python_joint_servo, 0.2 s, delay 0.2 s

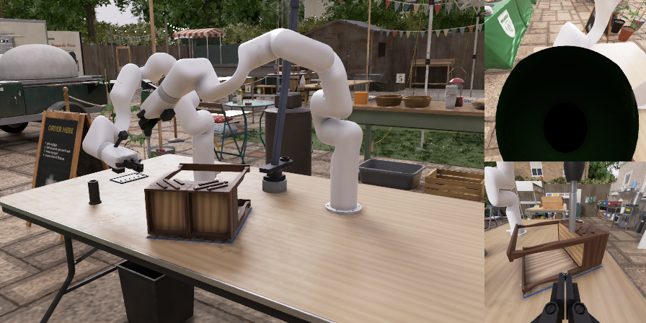R joints -71 31 49 127 49 78 -140, 468 -278 165, -1 98 -21, 100 1 0, 2. L joints 24 17 20 96 49 46 98, 480 -185 334, -7 -77 -63, -100 9 0, 29. Camera 1466 958 544, -77 -59 -23, -60 80 -3
right.servo_j([-1.233, 0.534, 0.855, 2.210, 0.847, 1.355, -2.450])
right.gripper.move(0.002)
left.servo_j([0.421, 0.292, 0.348, 1.669, 0.856, 0.798, 1.716])
left.gripper.move(0.029)

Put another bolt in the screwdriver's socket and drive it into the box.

right.servo_j([-1.195, 0.576, 0.948, 2.249, 0.966, 1.274, -2.459])
right.gripper.move(0.000)
left.servo_j([0.421, 0.289, 0.348, 1.669, 0.855, 0.799, 1.718])
left.gripper.move(0.000)
